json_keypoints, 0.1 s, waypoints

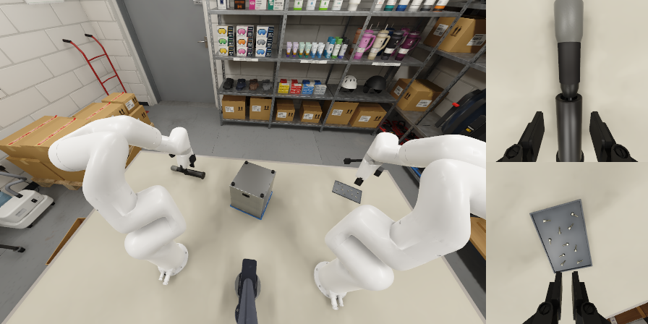R 500 -547 876, -6 -7 -100, 77 -64 -1, 12. L 524 408 824, 0 7 -100, 98 -22 -2, 58. Camera -81 9 1568, 68 8 -73, 11 -99 0
{"right": {"points": [507.6, -539.2, 995.9, 487.8, -536.8, 876.4, 512.5, -557.5, 876.3]}, "left": {"points": [524.5, 399.9, 943.4, 562.4, 399.5, 823.1, 486.4, 416.4, 824.4]}}

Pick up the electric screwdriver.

{"right": {"points": [507.1, -539.9, 996.0, 487.6, -537.1, 876.5, 512.5, -557.5, 876.3]}, "left": {"points": [531.6, 429.2, 963.8, 569.2, 429.6, 843.4, 493.2, 446.8, 844.9]}}
